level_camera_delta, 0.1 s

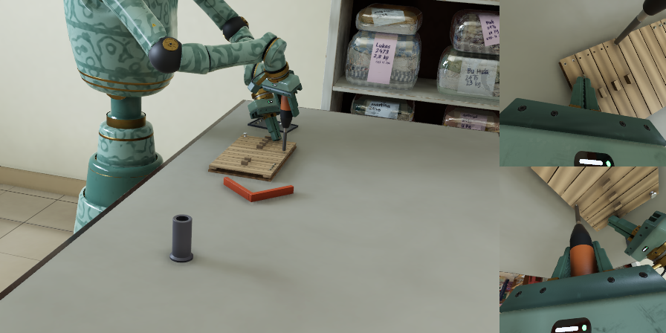R 144 495 1842, 33 89 32, -71 1 71, 37. L 119 609 1944, 35 82 -46, -79 0 -61, 2. Base. Camera 643, 2 34 94, 100 -6 0

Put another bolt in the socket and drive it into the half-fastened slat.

R499497500500500500463 L500503500500500500498 B500500500
